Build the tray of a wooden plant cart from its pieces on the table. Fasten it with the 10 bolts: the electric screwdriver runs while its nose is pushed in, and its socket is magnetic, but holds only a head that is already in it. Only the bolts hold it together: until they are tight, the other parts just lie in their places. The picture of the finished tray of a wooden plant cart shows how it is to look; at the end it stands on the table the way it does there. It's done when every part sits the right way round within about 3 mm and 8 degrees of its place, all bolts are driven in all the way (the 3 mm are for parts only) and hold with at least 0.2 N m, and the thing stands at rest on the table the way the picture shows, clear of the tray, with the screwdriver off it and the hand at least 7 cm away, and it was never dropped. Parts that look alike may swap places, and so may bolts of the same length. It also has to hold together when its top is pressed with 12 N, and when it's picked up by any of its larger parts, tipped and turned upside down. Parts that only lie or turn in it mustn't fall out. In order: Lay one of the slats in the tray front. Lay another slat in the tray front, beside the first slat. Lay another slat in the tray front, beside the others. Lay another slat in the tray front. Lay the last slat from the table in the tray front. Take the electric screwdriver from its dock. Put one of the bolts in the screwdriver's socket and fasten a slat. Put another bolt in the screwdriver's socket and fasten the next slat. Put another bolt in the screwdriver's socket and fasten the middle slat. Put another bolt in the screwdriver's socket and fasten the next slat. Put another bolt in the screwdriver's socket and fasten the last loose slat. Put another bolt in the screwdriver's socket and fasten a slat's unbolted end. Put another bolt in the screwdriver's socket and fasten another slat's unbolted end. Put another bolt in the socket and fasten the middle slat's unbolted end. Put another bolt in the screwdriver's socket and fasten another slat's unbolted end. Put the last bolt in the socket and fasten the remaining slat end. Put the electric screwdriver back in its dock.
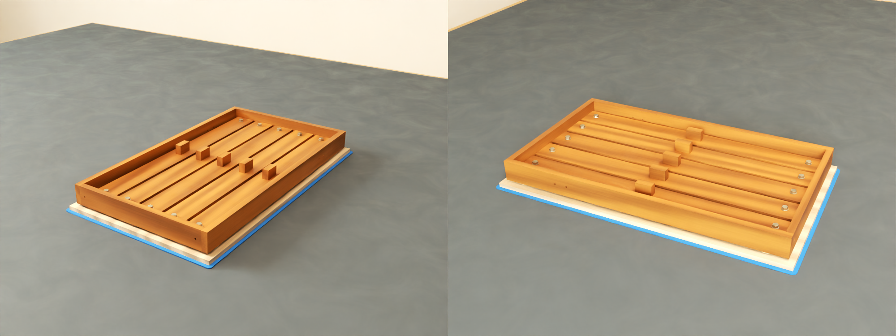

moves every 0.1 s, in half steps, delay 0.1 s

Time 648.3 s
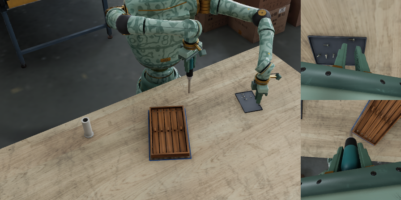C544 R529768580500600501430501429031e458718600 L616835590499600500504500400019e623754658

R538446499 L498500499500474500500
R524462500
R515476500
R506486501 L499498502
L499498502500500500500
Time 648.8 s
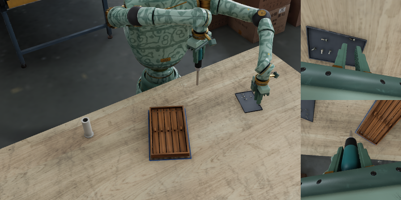C544 R537757580501600500430501429031e471713608 L616835589499600500520500402019e623754658

hold
hold
hold
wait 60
L501506503
L503514503
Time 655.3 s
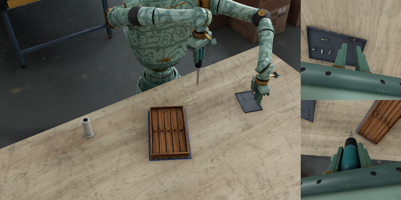C544 R537757580501600500430501429031e471713608 L616835589499600500520500402019e623754658

L505520502
L505522502
L504520502
L501514503
L499508502
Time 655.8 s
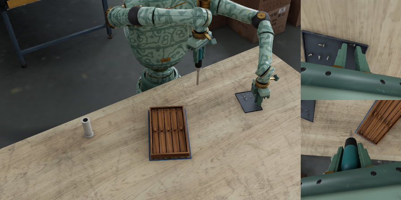C544 R537757580501600500430501429031e471713608 L617841590499600500520500402019e622757657

L499504502
L500502500
hold
hold
hold
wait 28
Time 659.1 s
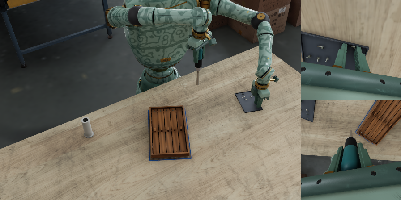C544 R537757580501600500430501429031e471713608 L617842590499600500520500402019e622758657

hold
hold
hold
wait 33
L499498502500500500495
hold
